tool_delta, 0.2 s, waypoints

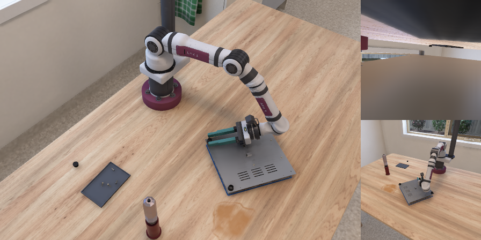R 125 940 678, -95 30 -3, 3 0 -100, 29. Camera 986, 1 77 63, 100 -1 0

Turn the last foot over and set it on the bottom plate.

R491501500501500503500
